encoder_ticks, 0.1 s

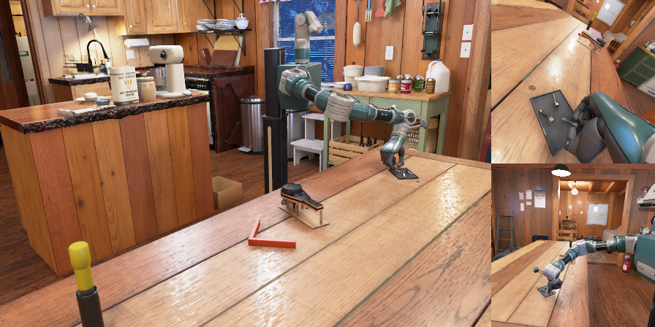R joints 76 37 -94 84 62 -111 167, 555 -247 10, 16 -8 -98, -44 -90 0, 5, tips 18 32 106, 18 62 108, 6 43 74, -10 40 66, -21 39 59. Torso joints 607. Base. Camera 765 -1899 558, -46 83 -30, 88 47 -4
2913,2465,980,3008,2750,787,3953,5,18,32,106,18,62,108,6,43,74,-10,40,66,-21,39,59,607,0,0,2048

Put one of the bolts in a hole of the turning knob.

2909,2468,980,3004,2747,793,3950,6,18,32,106,18,62,108,6,44,74,-10,40,66,-21,39,60,607,0,0,2048
